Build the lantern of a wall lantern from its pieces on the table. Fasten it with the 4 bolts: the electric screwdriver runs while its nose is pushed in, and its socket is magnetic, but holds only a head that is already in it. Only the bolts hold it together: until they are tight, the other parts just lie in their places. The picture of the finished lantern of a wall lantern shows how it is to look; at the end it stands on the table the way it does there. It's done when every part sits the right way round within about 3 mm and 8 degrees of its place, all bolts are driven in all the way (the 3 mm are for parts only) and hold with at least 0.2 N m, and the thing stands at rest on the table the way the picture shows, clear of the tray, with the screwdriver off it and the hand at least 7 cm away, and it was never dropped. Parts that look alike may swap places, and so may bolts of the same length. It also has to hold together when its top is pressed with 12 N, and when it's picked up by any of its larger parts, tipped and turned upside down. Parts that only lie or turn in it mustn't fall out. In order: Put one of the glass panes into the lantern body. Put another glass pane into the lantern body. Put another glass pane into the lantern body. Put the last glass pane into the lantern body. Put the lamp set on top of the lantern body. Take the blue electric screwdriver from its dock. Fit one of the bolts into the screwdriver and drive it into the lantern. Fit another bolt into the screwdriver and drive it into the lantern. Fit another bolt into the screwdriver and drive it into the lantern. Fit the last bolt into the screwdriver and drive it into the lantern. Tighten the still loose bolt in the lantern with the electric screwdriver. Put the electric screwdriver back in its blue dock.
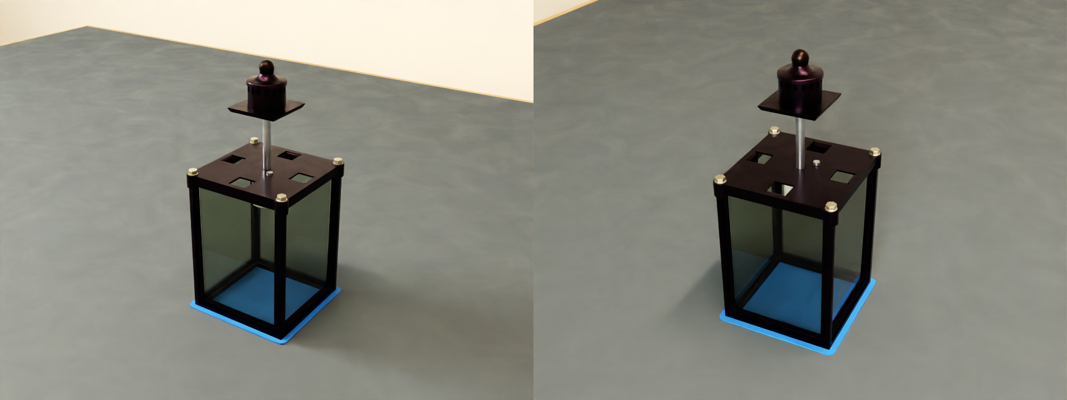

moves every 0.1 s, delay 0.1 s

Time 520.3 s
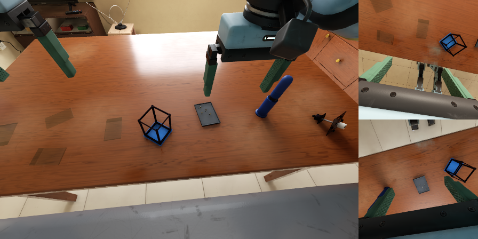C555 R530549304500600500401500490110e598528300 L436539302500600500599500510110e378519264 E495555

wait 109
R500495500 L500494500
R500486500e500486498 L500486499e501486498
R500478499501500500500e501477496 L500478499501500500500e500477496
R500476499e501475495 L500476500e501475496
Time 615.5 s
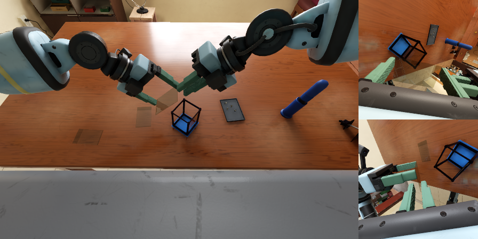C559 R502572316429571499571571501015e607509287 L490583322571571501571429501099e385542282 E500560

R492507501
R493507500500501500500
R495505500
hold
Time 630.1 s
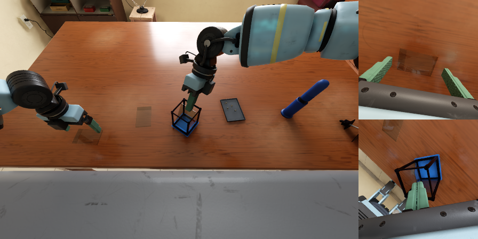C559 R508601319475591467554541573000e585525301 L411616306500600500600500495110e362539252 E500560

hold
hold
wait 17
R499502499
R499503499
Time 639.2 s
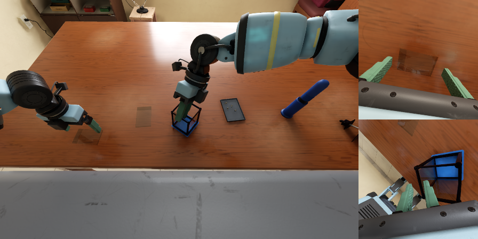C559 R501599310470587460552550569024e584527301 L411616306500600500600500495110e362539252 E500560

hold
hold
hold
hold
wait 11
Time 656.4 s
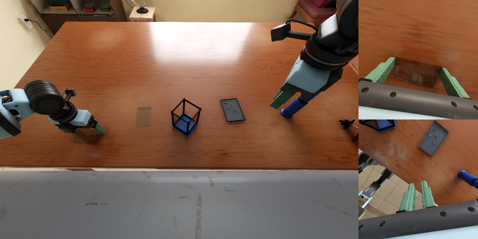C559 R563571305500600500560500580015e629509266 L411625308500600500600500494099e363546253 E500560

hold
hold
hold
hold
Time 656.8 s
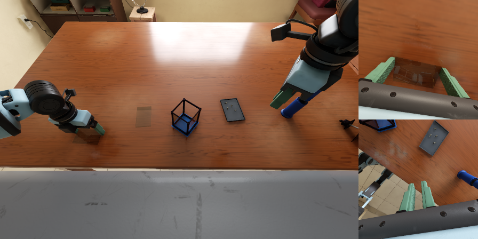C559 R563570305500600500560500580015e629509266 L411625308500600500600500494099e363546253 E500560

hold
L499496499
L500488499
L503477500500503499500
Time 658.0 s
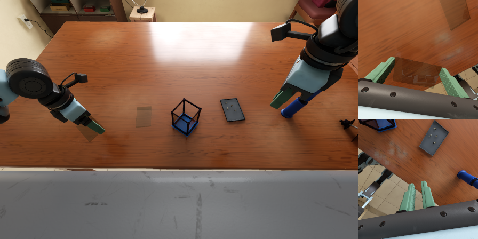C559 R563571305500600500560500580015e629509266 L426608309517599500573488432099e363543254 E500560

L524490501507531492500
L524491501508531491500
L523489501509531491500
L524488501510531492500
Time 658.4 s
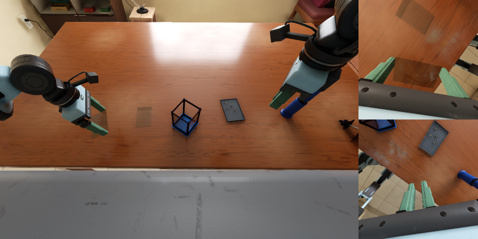C559 R563571306500600500560500580015e629509267 L436604310529596500533490406099e364543256 E500560

L524488502511531492500e503499507
R495499501500503503500 L524489502512530492500
R487498503500507506500 L524489501513529492500
R476497507499513510500 L525488501514529491500
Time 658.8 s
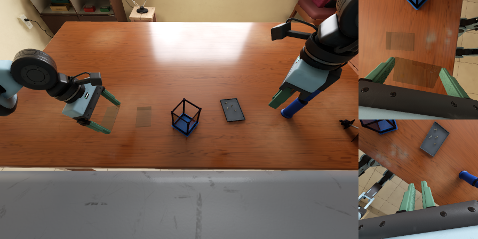C559 R562570305498600500561501579015e629509266 L445599310539592500492504400099e366543259 E500560

R466497510498517515500 L524489501515529491500
R459496511496520518500 L524489501516528492500
R456494511495522520500 L524488501516528492500e505501508
R455493511493523520500 L524488501517527492500
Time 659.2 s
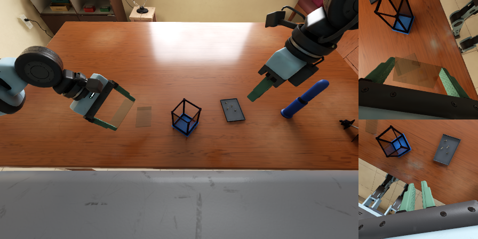C559 R546569310475597499578521559015e627511270 L457594311552586501449531420099e368545262 E500560

R455493512491522520500e492504511 L524488501518526491500
R455494513490521520500 L525488500519526491500e506505508
R455493512489520520500 L526487501520526492500
R456496510489517519500 L531487502520524492500
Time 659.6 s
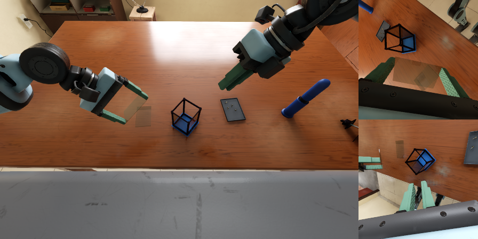C559 R529565314451587499583547531015e623511276 L466588311561579500431553451099e370546266 E500560

R459503508490514516500 L536491501519521492500
R463508507492511512500 L538492501516516494500
R467512505494507508500 L537494500510511496500e521504521
R475513503497503505500 L531496500505506498500
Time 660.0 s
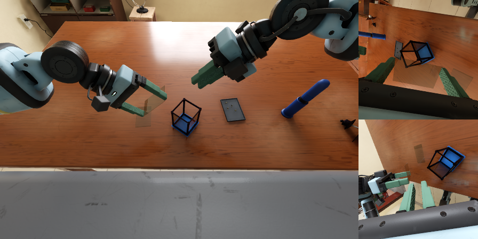C559 R510567318432573499573568504015e617516283 L483584312570572501428570494099e376549273 E500560

R484512501499501502500 L522498500502502499500
R492508499 L513500499
R497503499
L500500500
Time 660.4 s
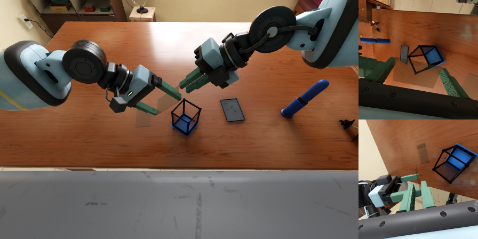C559 R503571318430571499571570501015e611518287 L492584312571571500429571498099e383551279 E500560

R500500500
hold
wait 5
L500500500501500500500
hold
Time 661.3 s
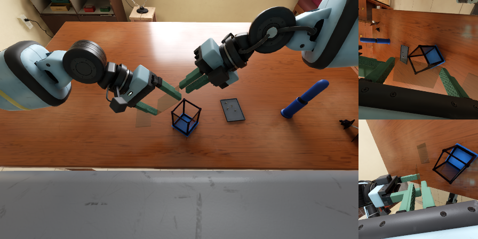C559 R503571318430571499571570501015e611518288 L492584312571571500429571498099e383551279 E500560

hold
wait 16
R498502499
R495505499500501501500
R493507499
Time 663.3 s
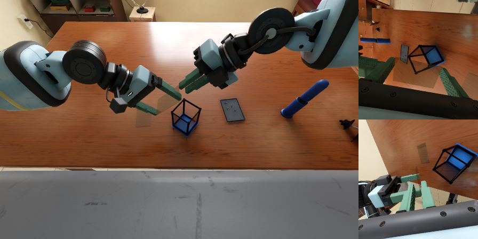C559 R503572318429571499571571501015e611518288 L492584312571571501429571499099e383551279 E500560

R492507499
R492507500
R494506500
R496504500
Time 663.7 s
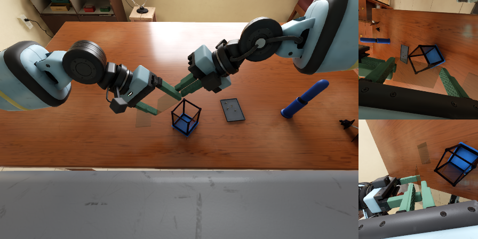C559 R499575318429570499570571500015e609519290 L492584312571571501429571499099e383551279 E500560

hold
hold
R500500500500500500485
hold
hold
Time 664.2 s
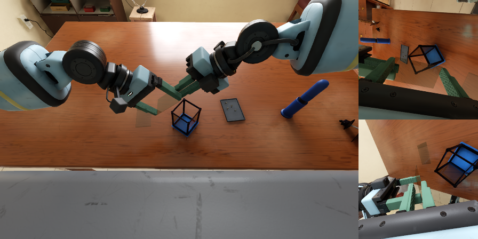C559 R499576318429570500570571500015e608519290 L492584312571571501429571499099e383551279 E500560

hold
hold
hold
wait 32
L500500500500500500514
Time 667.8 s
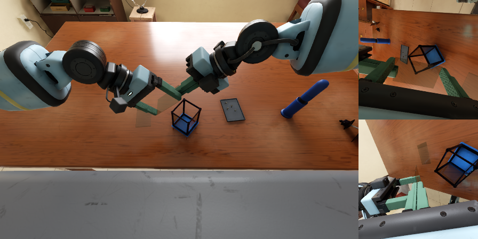C559 R499576318429571500571571501000e608519290 L492584312571571501429571499099e383551279 E500560

hold
hold
hold
L499499500
L495495500
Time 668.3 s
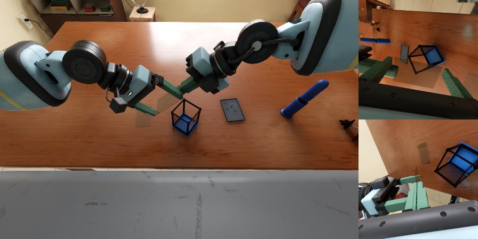C559 R499576318429570500570571500000e608519290 L492584312571571501429571499110e383551279 E500560

L488490501499499500500
L479487502497497502500
R499500499 L472487503494493505500
R496498495501500499500 L470496505488486509500
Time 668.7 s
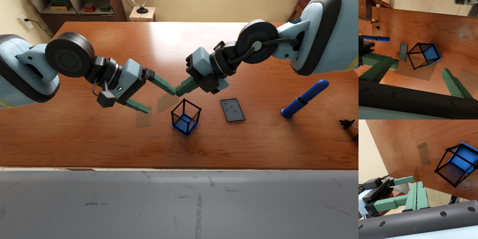C559 R499576318429570500570571500000e608519290 L486580312570572501428570496110e380549277 E500560

R493495489502499497500 L471509507483481512500e494486496
R492492487508495491500 L472515509483478513500
R494491488514490484500 L473516509484477513500
R498491492517487479500 L472517508485476513500
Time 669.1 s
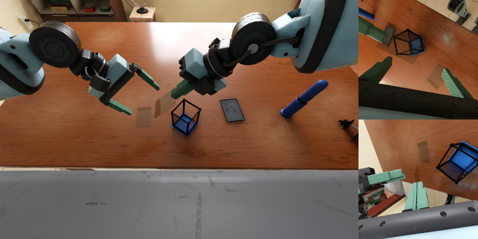C559 R496574314436577502576564510000e604513291 L472583316555583501425551458110e376544274 E500560

R502492497517486476500e465458497 L471516509486475514500
R504492500516486475500 L472515509488475514500
R504492501515485474500 L472515509489474514500e501492502
R505491501513484474500e464479498 L471514510490473514500
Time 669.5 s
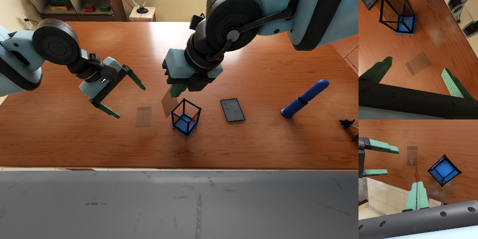C559 R497570312465593513588528540000e590495290 L460590319537593500440525424110e376541274 E500560

R505491501511483473500e466488501 L471514510492473514500
R506491501510483473500e467495503 L472514509493473514500
R505489501509484473500e465495502 L473512509495473513500
R505491501506484473500e466500503 L474514508496473513500
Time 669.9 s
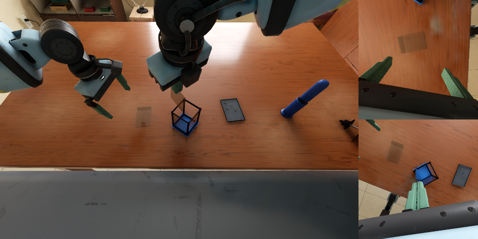C559 R499566312498597525577485562000e575489289 L447596323518598500473505404110e377539275 E500560

R504492500504486475500e468502503 L475512507498475512500
R503502500503490482500 L480510505499480510500
R501512500502495490500 L486507504499486507500
R501521499500498496500 L494505502
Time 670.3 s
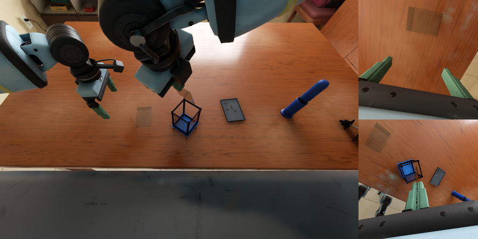C559 R501565313523591533555460573000e562489290 L438601326502600500506500400110e378539276 E500560

R500525500 L499502501500498501500
R500523500500500500500
R500518500
R499510500
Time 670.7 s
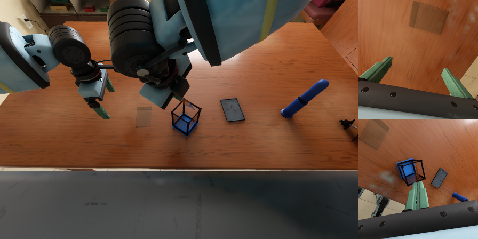C559 R501574313525591533554458573000e558493293 L437601326500600499510499401110e378539277 E500560

hold
hold
hold
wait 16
R501505501
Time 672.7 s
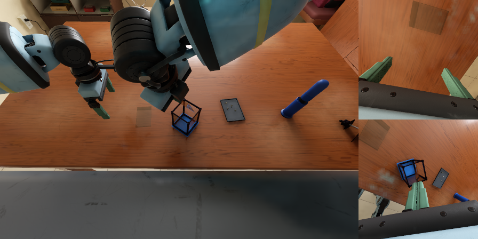C559 R501576313525591533554459573000e558494293 L437601326500600499510499400110e378539277 E500560

R501510502
R502515503499501500500
R503519504
R504523505
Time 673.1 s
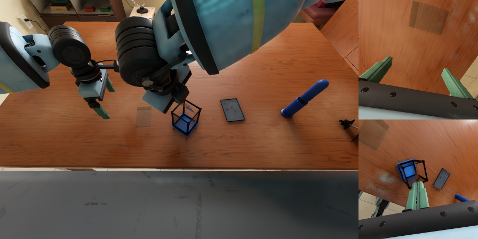C559 R501580314525591533554459573000e557497294 L437601326500600499510499400110e378539277 E500560

R505527506
R504529506
R505529506
R504525504e497512504
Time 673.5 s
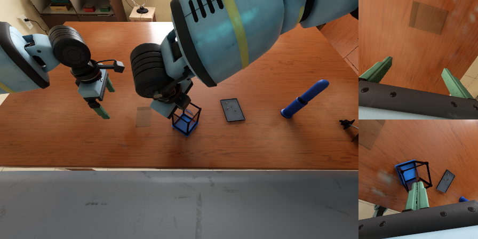C559 R503590316525591532555459573000e557503297 L437601326500600499510499400110e378539277 E500560

R503520503
R502513502
R502508502
hold
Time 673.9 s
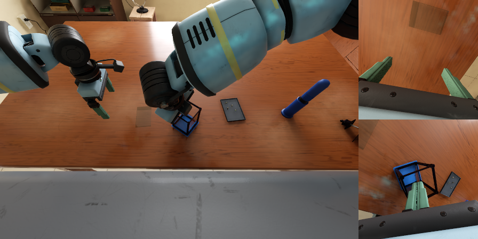C559 R504600317525591532555459573000e556507299 L437601326500600499510500400110e378539277 E500560

R500501500
hold
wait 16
R500501500
R500502500
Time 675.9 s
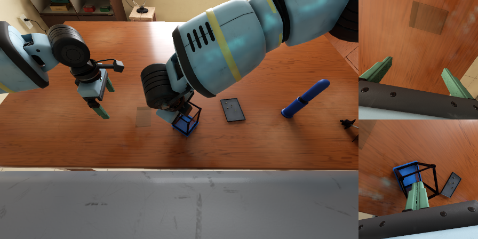C559 R505601318525591532555459573000e556508299 L437601326500600499510499400110e378539277 E500560

R500502501
R500502501
R501502500501499500500
hold
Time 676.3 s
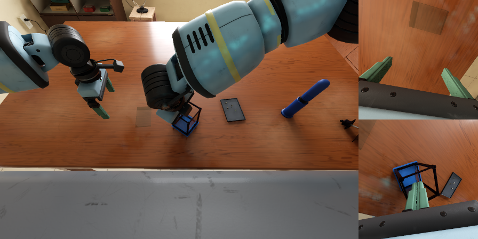C559 R505601318525591532555459573000e555509299 L437601326500600499510499400110e378539277 E500560

R500501500500500500500
R500501501
hold
R501501501
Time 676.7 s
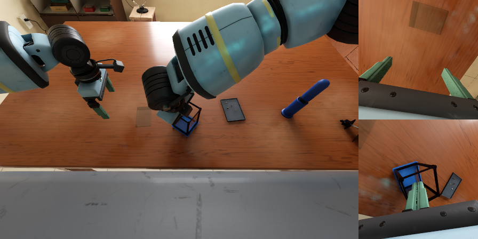C559 R505602318525591533554459573000e555509299 L437601326500600499510499400110e378539277 E500560

R501502501
hold
R500502500
R500502500
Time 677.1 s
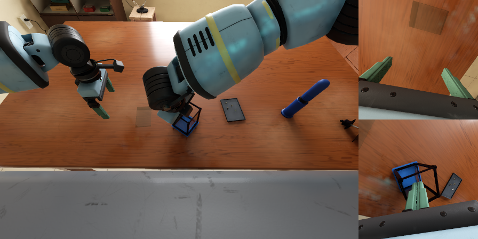C559 R505603318525591533554459573000e556509299 L437601326500600499510499400110e378539277 E500560

hold
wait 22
R501499501
R501499502500500500514
R502498503501500499510
